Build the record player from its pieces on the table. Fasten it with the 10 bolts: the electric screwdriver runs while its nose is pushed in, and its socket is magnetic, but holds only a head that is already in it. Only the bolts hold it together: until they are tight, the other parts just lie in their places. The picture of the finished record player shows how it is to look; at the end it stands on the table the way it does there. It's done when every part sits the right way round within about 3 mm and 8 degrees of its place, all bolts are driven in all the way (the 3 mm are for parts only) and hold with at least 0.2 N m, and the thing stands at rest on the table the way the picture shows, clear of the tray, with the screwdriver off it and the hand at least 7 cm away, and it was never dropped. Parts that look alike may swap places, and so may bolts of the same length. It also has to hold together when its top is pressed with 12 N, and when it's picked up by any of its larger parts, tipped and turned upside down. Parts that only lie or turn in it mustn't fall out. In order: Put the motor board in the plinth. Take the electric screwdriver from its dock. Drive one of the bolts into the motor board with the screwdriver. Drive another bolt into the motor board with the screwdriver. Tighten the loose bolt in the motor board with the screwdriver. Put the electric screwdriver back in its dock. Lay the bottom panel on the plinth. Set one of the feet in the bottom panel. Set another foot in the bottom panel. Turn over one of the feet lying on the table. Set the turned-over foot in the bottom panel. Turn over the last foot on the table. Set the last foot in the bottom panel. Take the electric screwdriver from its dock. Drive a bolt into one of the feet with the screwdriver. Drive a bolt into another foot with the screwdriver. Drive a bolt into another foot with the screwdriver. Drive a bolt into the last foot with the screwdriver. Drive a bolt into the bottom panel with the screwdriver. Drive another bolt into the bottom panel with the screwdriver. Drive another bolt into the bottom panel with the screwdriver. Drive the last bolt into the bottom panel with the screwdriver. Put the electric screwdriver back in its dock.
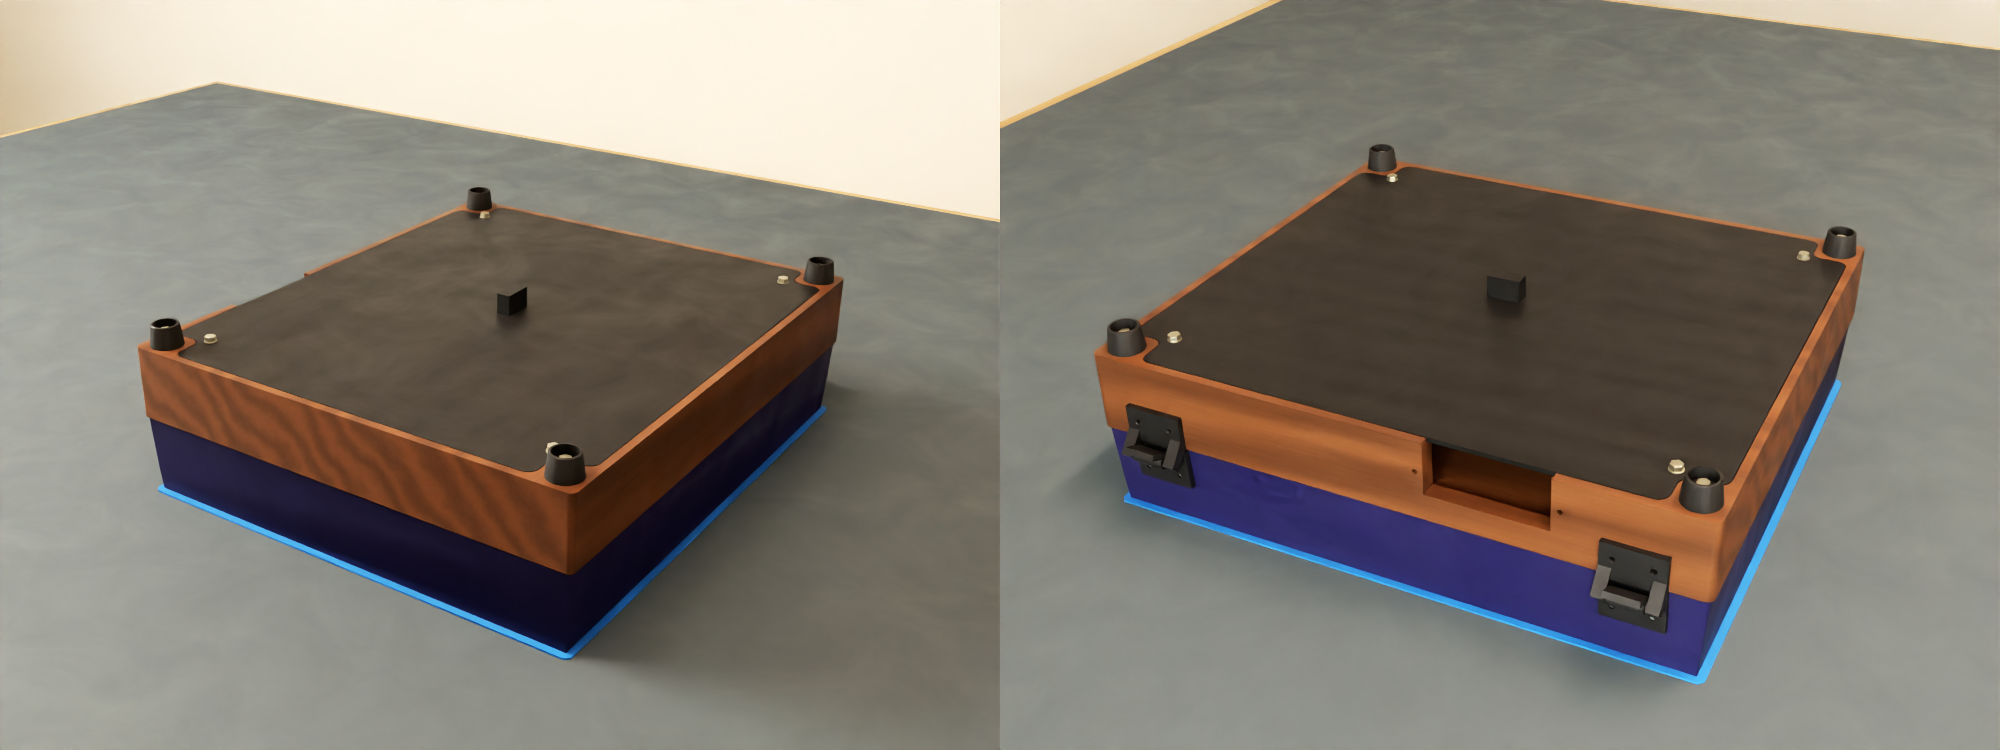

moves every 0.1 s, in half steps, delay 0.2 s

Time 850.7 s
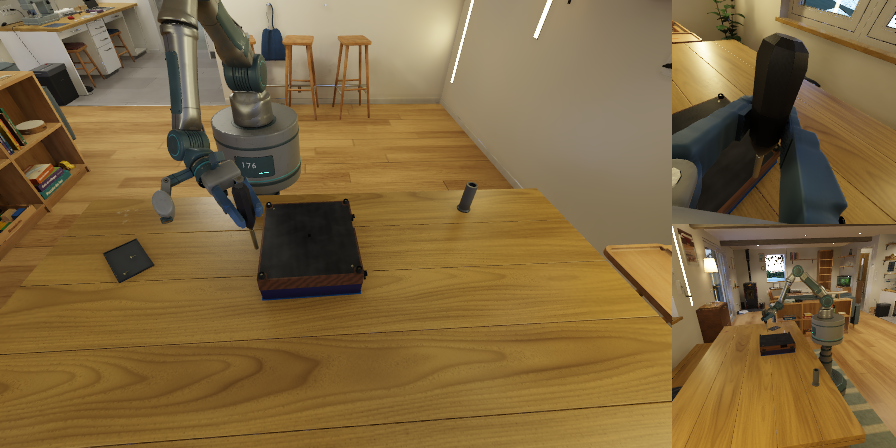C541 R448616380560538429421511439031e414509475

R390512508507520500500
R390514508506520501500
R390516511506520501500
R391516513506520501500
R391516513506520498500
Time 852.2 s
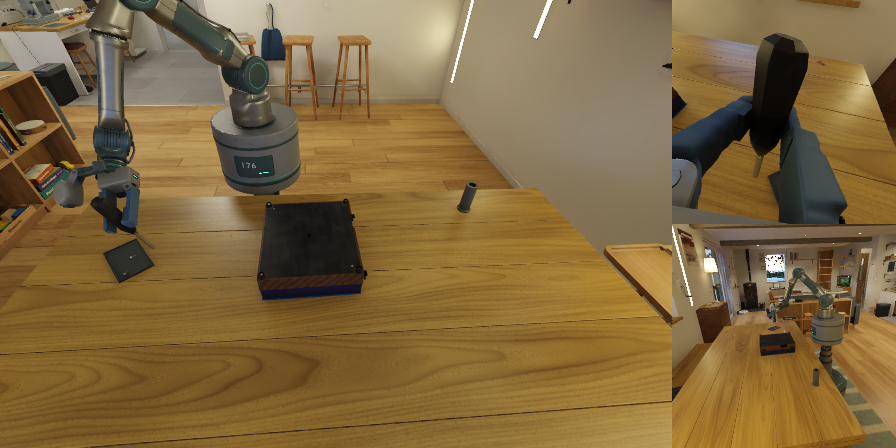C541 R366630388522548415403519486031e380517482

R437514510504512499500
R459506509502508499500
R482502506
R495498504500502500500
hold
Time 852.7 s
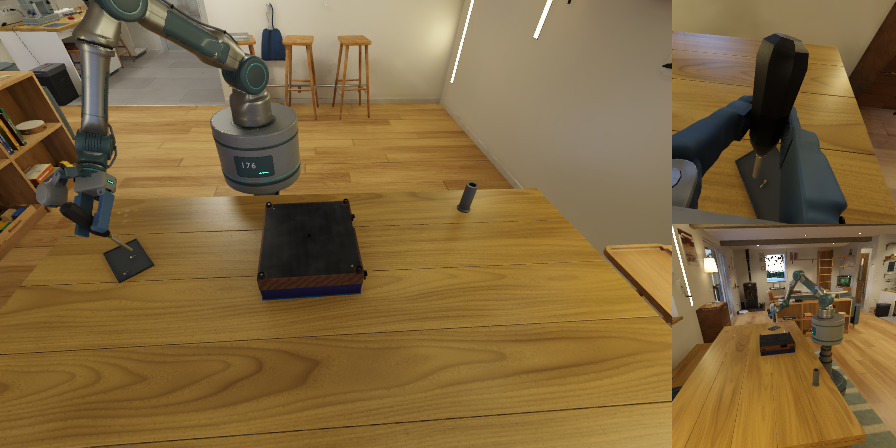C541 R346636390512551415402521498031e370522483

hold
hold
R502496503
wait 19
R502496503500502500500
R498500504501506502500
R495506506502512503500
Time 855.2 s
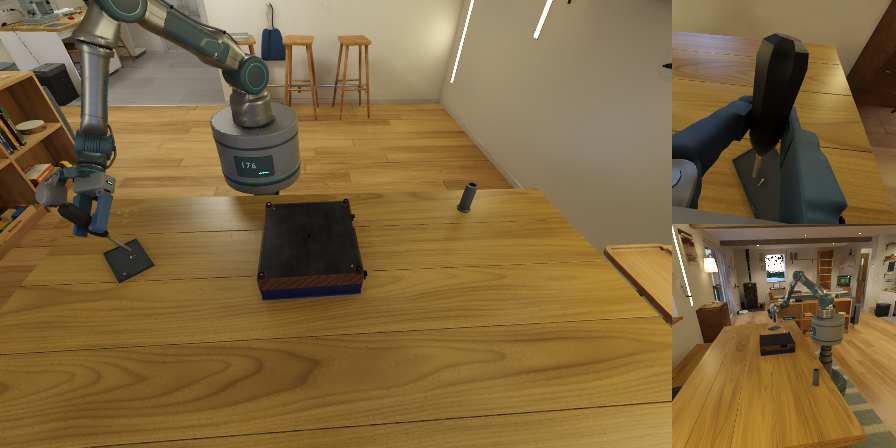C541 R346637390512551415402521499031e371522483

R490514507503520508500
R489520509503522508500
R492520509505518506500
R493516508502512503500
R498510507501506502500
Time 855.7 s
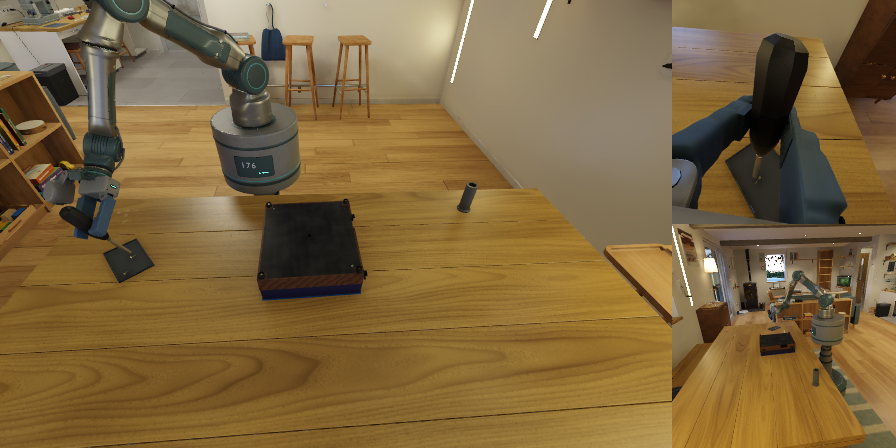C541 R343641391498553415402516513031e373522481

R501504504
hold
hold
R502496503
hold
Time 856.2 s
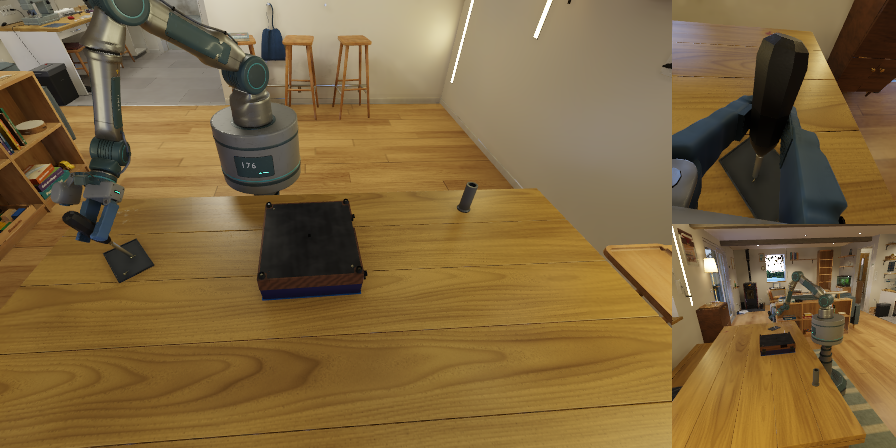C541 R343643392494554416402515517031e373523480

hold
R501496502
R500498503
R498498501
R500500503
hold
R502500503
R502500503
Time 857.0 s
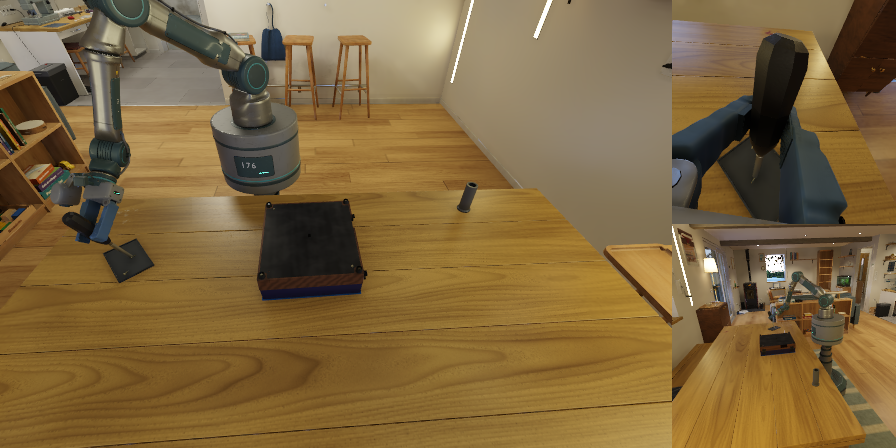C541 R342644392494554416402515517031e373524480

hold
R502496503
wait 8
R503498500500498500500
R503498500500494500500
R506496498498486501500
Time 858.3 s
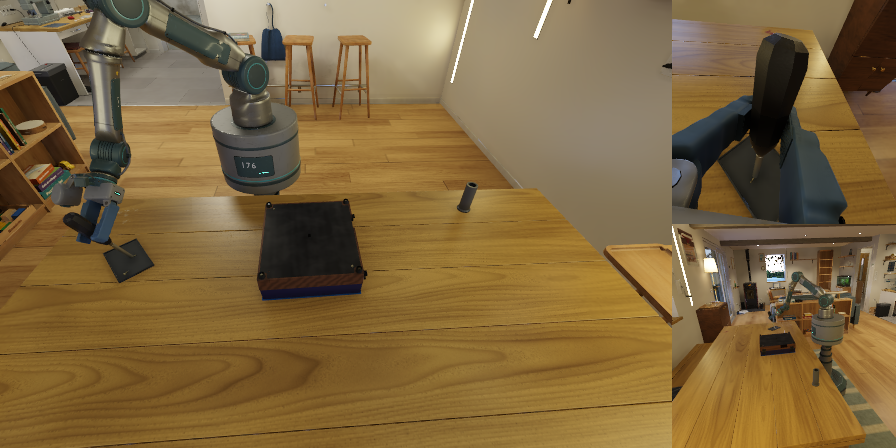C541 R342645392494554416402515516031e373524480

R508496497498476501500
R511498494498470501500
R512496496498468501500
R513496497498468501500
R513496497498466501500
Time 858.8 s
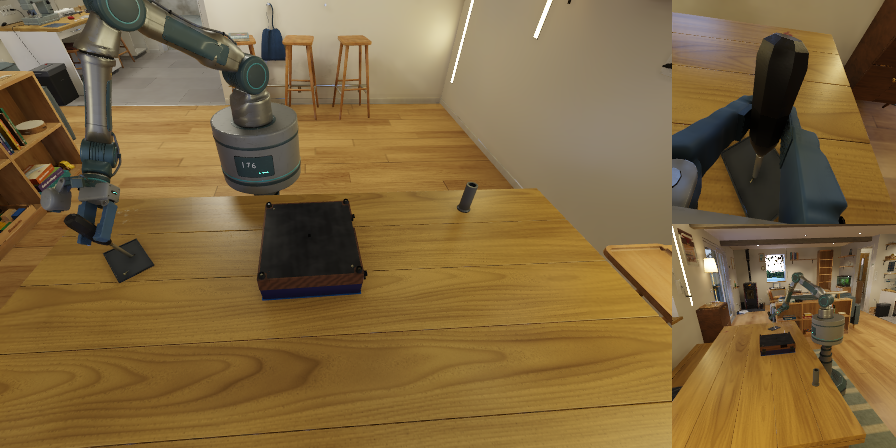C541 R344645390512555417401515496031e368527481

R513496497497466500500
R514496499497466500500
R516496501498466501500
R515496503498466501500
R515496503498468501500
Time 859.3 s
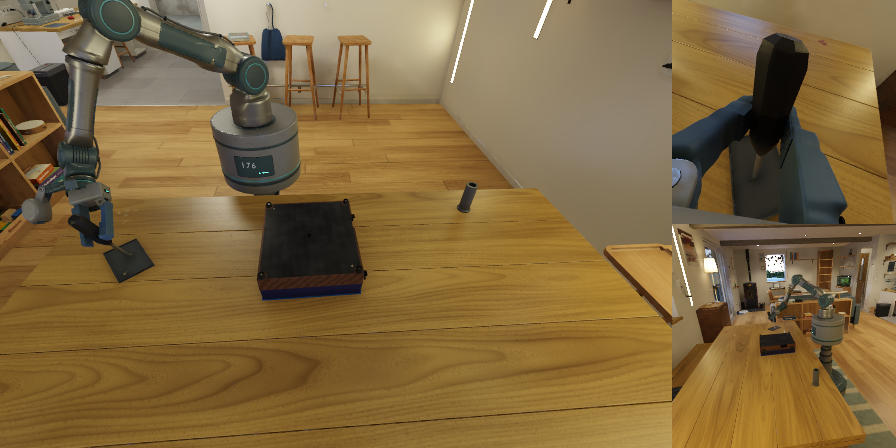C541 R348645390536554424407515467031e363533480

R514496505498468501500
R515496506500468500500
R514496509499466498500
R514496509499466498500
R514496509497468500500
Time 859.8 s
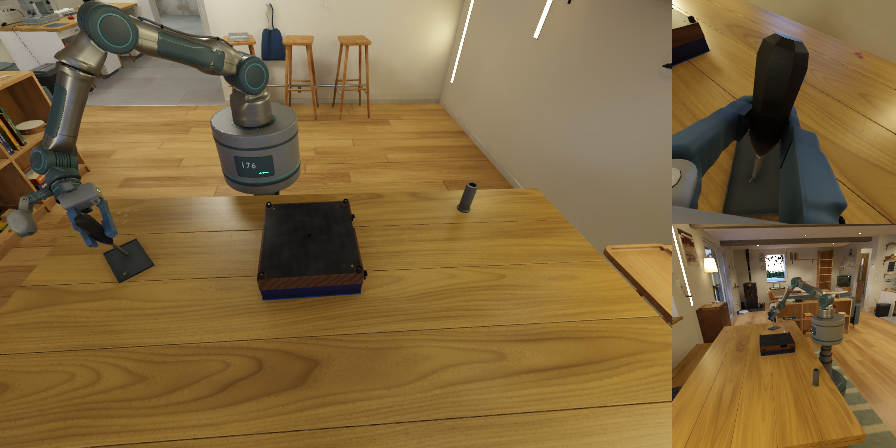C541 R351645391557554438421515441031e360540478

R516496511498468501500
R514498512498466501500
R514496512499466498500
R514496515499468498500
R514498515497468500500
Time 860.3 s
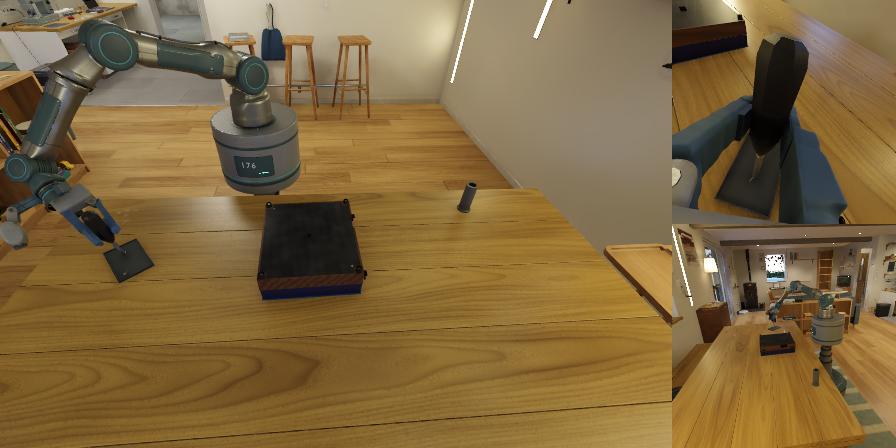C541 R354645393573554458442515420031e358550475

R512498516498466501500
R512498516500468500500
R511496517499470498500
R508496517499474498500
R505498514499480498500
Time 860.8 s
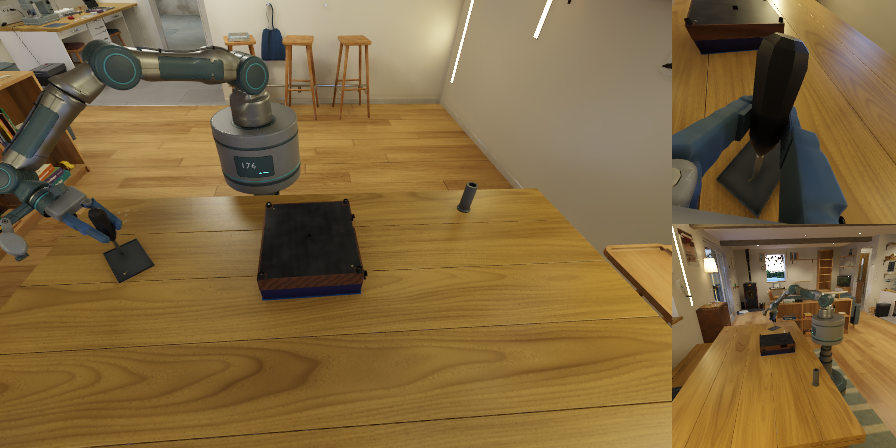C541 R357645397582554480467515407031e358560471

R506498508499488498500
hold
hold
hold
hold
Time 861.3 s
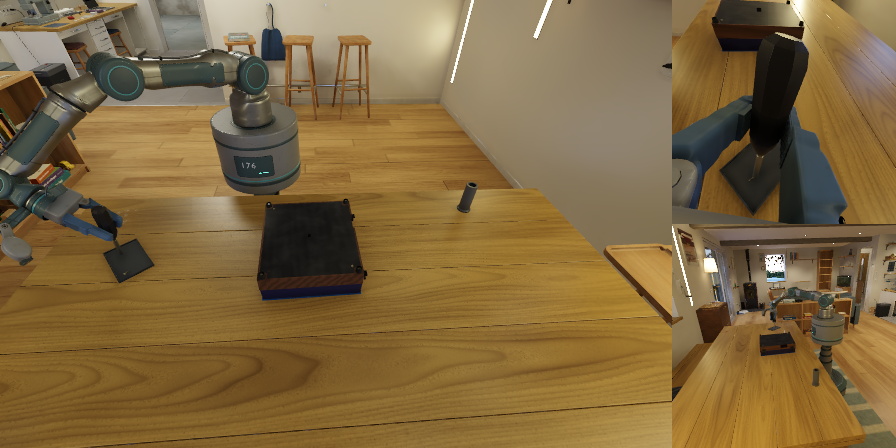C541 R357645398583554488476515404031e359565470

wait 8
R502496503
R502494503
R502492503
R502486503
R501482504497502500500
R498480507494504499500
R494478512489508496500
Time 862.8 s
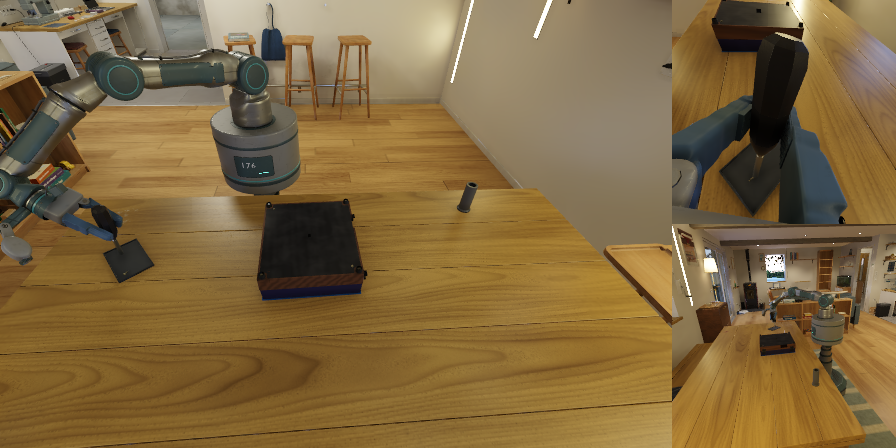C541 R357644398584553488476515404031e358564470

R488474517484514492500
R480468520478518491500
R480468523476522491500
R481470522474526492500
R483474521476530491500
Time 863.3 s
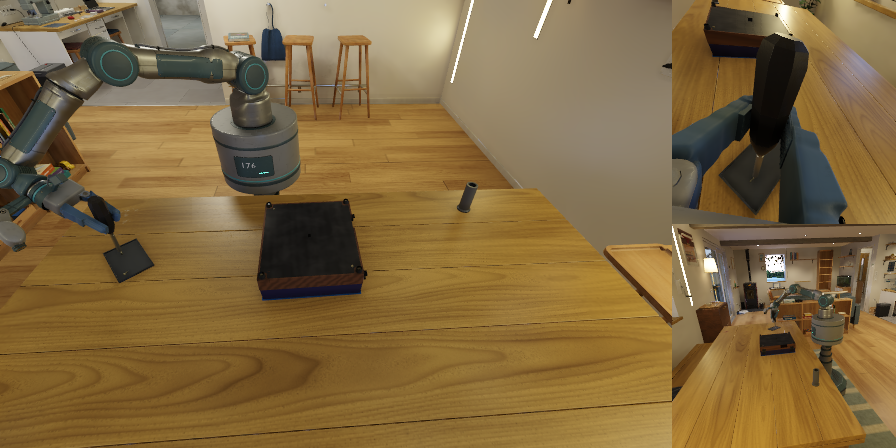C541 R354638401584546471466503406031e355553477

R486476518477532493500
R488478517481532495500
R493480513483534498500
R493484510487534500500
R496486508490536500500
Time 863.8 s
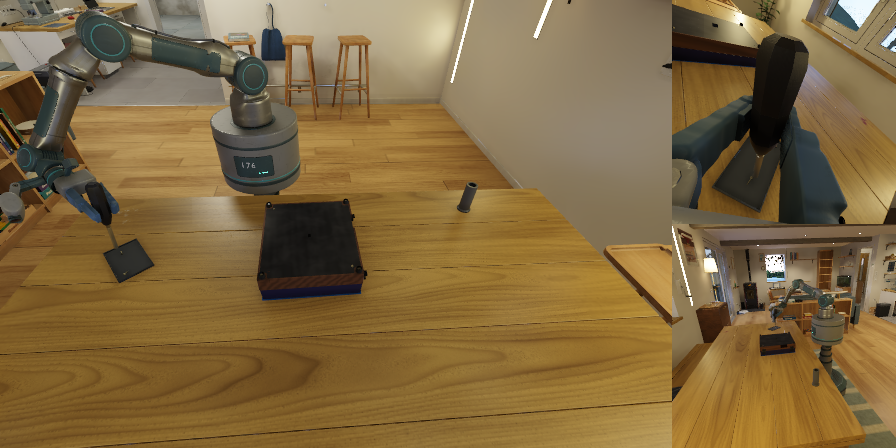C541 R350633406573532440441487420031e352541486

R497488502494538502500
R500490497497538502500
R500492493501538504500
R500494490504538505500
R499498486506538505500
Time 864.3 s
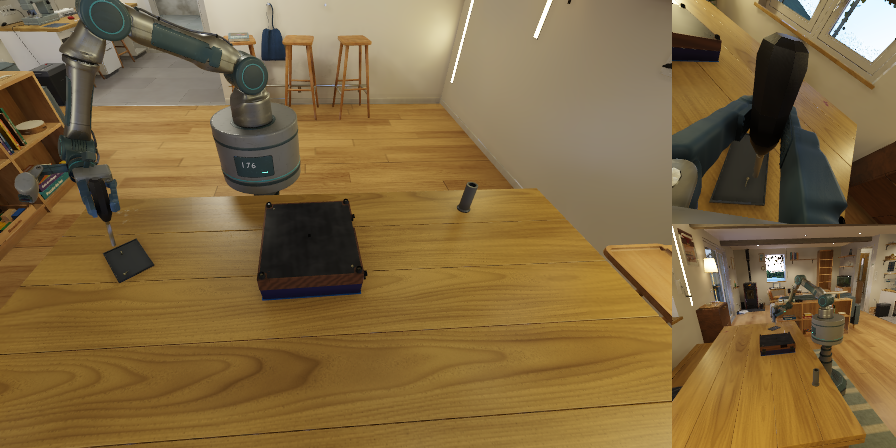C541 R349631406548528417418481446031e356530490

R498500481511536504500
R496502478515536506500
R496502478516534505500
R494506479516532505500
R494506482515526503500
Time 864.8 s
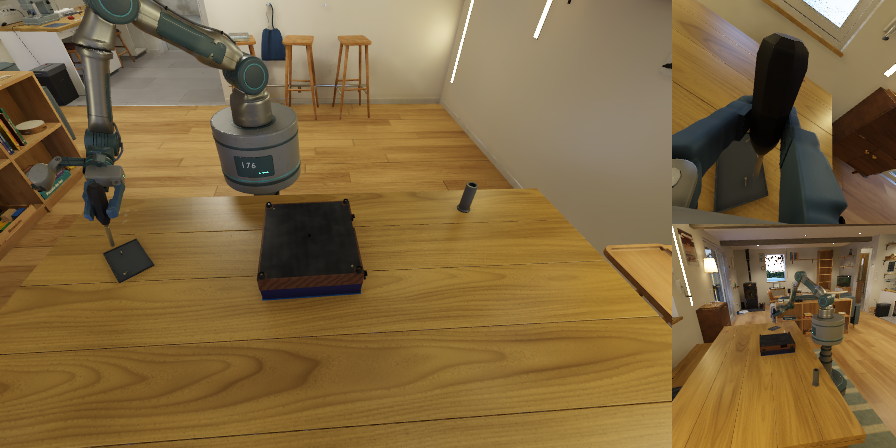C541 R347632401520536409406480471031e364523489

R496502485512518503500
R500500493508510501500
R502498499
hold
hold
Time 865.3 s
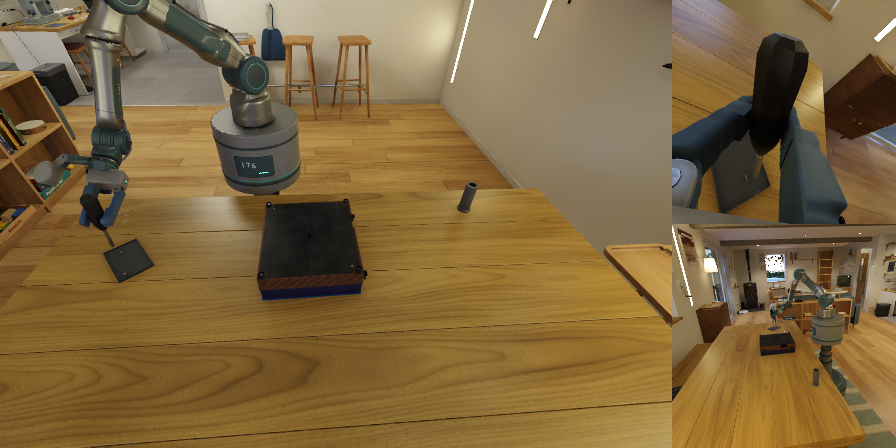C541 R346634397501547412403479488031e373518486

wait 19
R501496502
R500500500500504497500
R502506499502506496500
R502516496505510496500
R504522495506512495500
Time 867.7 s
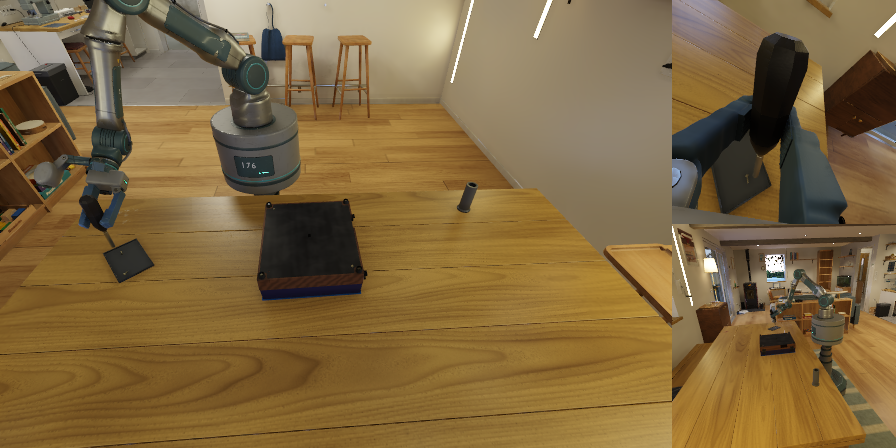C541 R346635396500548412402481490031e373519485

R504522495506510495500
R503518498503506498500
R501510502
R500506503
hold
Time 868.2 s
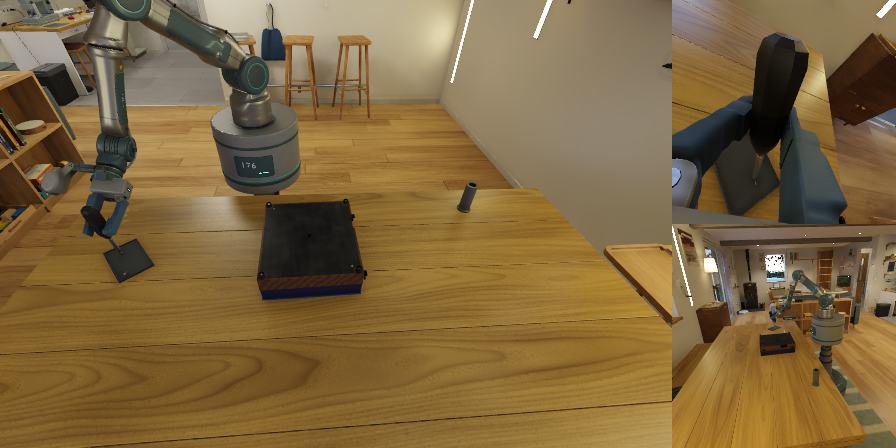C541 R346641395495551414401484496031e374521482

hold
hold
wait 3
R505496506
hold
hold
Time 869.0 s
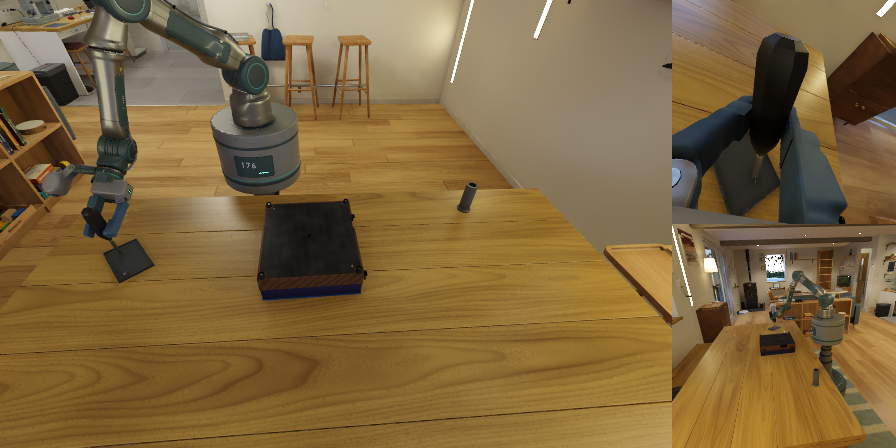C541 R346642395495551414401484496031e374522481

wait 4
R502496503
R502498503
hold
R502498503
R501498502
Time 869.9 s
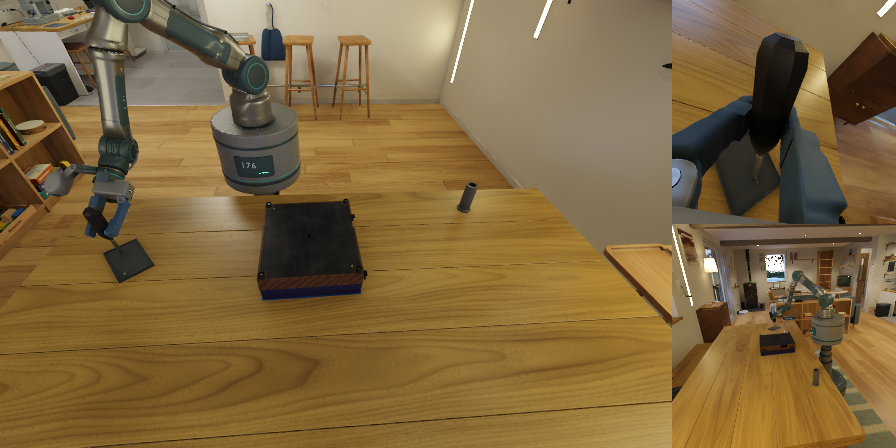C541 R346642395495551414401484496031e373522481

R501500502
R501500502
hold
R502498503
R502500503
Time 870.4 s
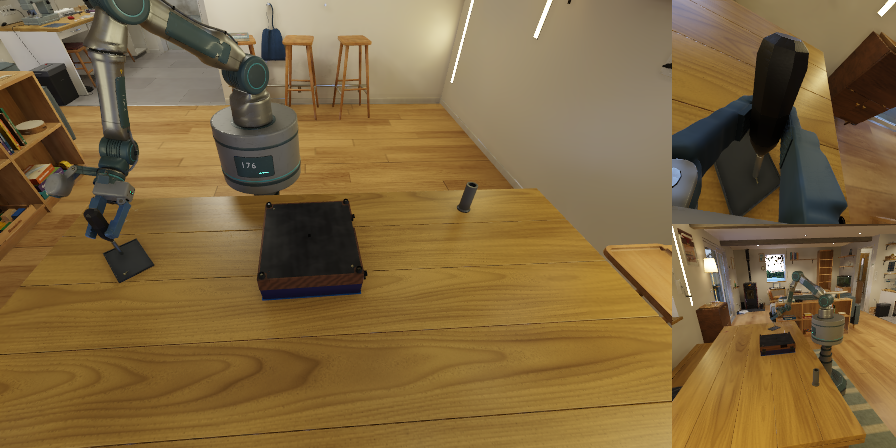C541 R346643395495551414401484496031e373523481

R502496503
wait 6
R501496502499500498500
hold
hold
R502498503499496498500
R505498504499490498500
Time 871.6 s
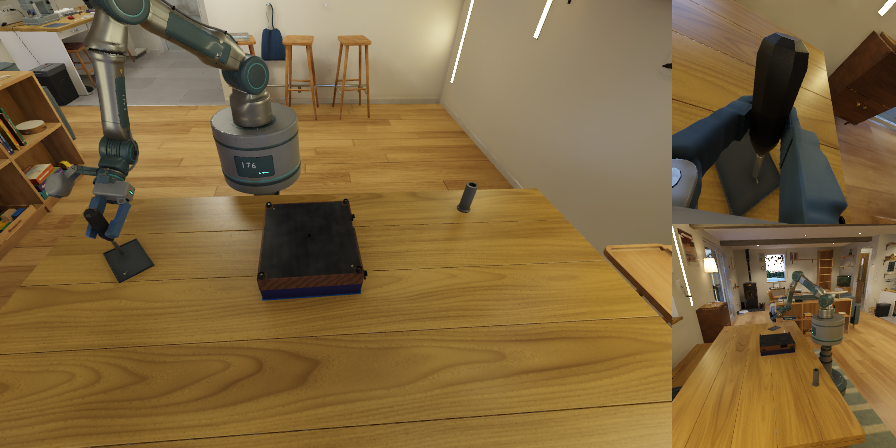C541 R346643395495551414401484496031e373523481

R506498505499482498500
R509498506500476500500
R509496508500470500500
R510496510499468498500
R510498510499468498500
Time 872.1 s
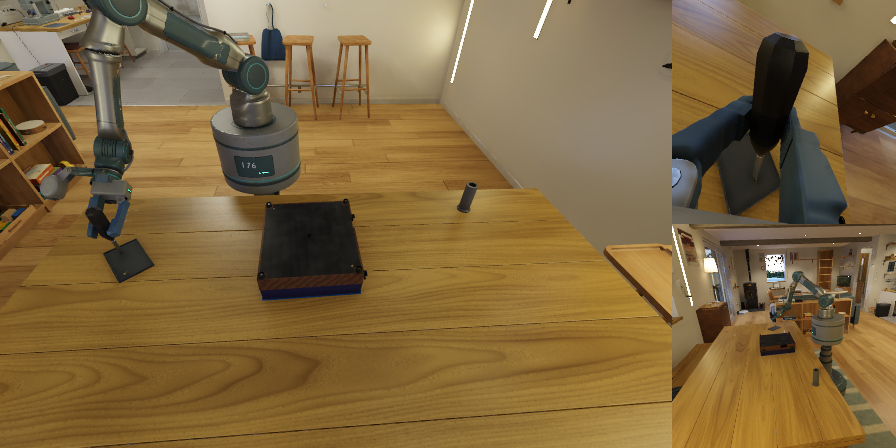C541 R347643396507551414403485482031e369524483

R511498511500468500500
R511496511500468500500
R510496513499470498500
R510496513499470498500
R508496514498468501500
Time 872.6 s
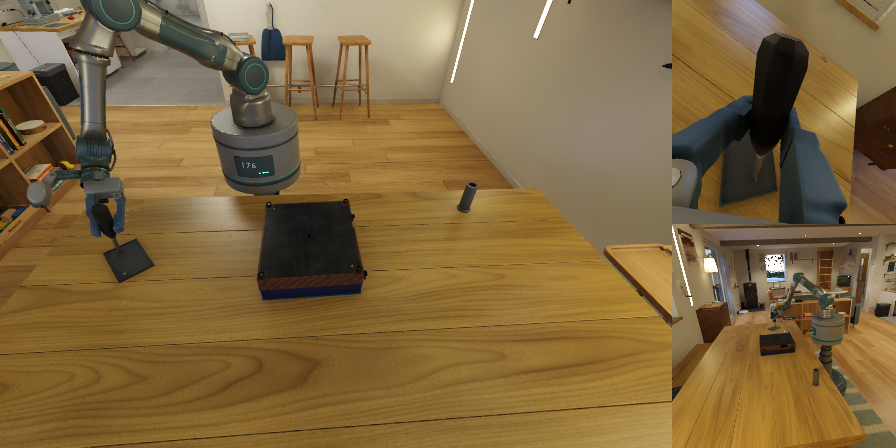C541 R350643398529552419410485458031e364527484

R508498514498468501500
R507496515499468498500
R505496516499470496500
R501496517498470494500
R498494517498470491500
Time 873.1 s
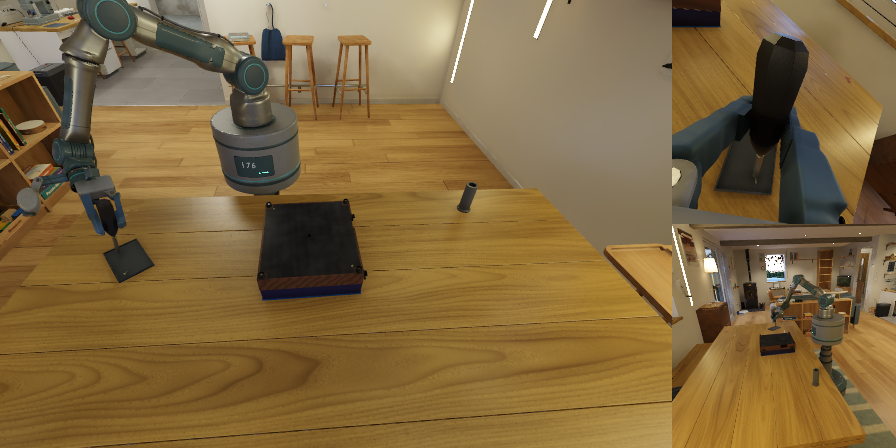C541 R351643401551551431426485435031e359533484

R492494516499472488500
R490494513500472487500
R490494513500472487500
R491496512500472487500
R489496511500472487500
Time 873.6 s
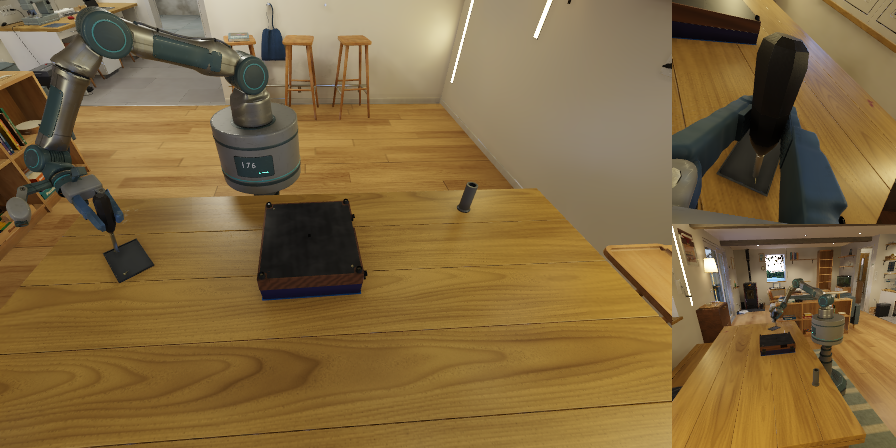C541 R349642405573546449446491416031e353547482

R489494509500472487500
R489494509500474487500
R490496507501478489500
R488496507501484492500
R489496506499492496500
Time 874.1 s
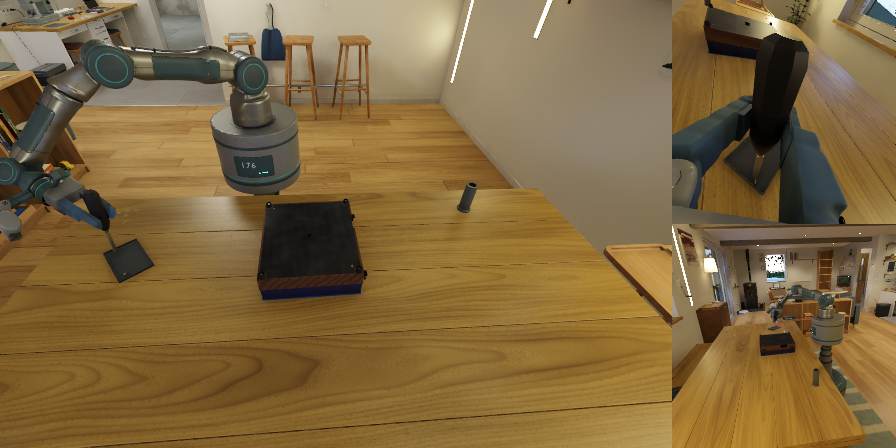C541 R346641407588537470468497405031e349566479

R489498506499496498500
R488496504
R488498501
R490498500
R493498498
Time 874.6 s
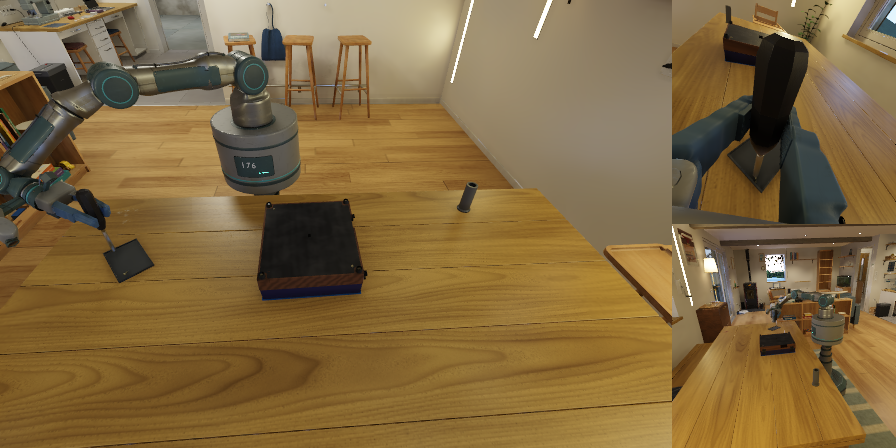C541 R343641408591533475475499403031e348575479

R496498498
R498496497
hold
hold
hold
